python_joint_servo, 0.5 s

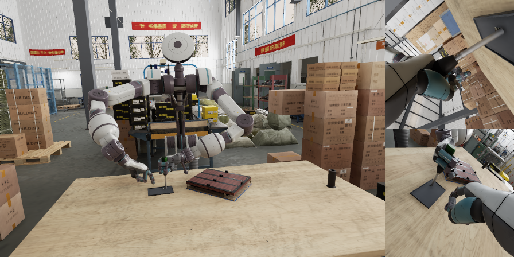R joints 86 45 -110 70 -45 61 79, 667 -288 99, 0 0 -100, -26 97 0, 0, tips 44 95 117, 40 136 149, 8 50 80. L joints 58 28 -103 101 -72 -44 38, 595 -158 158, 98 -19 3, 20 98 -8, 0, tips 48 -77 128, 30 -50 82, 8 -50 81. Torso joints 567. Base. Camera 1887 -155 630, -97 13 -19, 14 99 -3
right.servo_j([1.494, 0.793, -1.920, 1.221, -0.789, 1.067, 1.378])
right.gripper.move(0.000)
right.move_thumb(0.044, 0.095, 0.117)
right.move_index(0.040, 0.136, 0.149)
right.move_middle(0.008, 0.050, 0.080)
left.servo_j([1.019, 0.486, -1.799, 1.769, -1.251, -0.769, 0.656])
left.gripper.move(0.000)
left.move_thumb(0.048, -0.077, 0.128)
left.move_index(0.030, -0.050, 0.082)
left.move_middle(0.008, -0.050, 0.081)
torso.move(0.567)
base.move(0.000, 0.000, 0.000)

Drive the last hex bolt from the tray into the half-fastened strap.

right.servo_j([1.495, 0.794, -1.920, 1.222, -0.790, 1.067, 1.379])
left.servo_j([1.026, 0.473, -1.806, 1.767, -1.229, -0.774, 0.647])
left.move_thumb(0.046, -0.080, 0.126)
left.move_index(0.031, -0.057, 0.074)
left.move_middle(0.008, -0.057, 0.072)
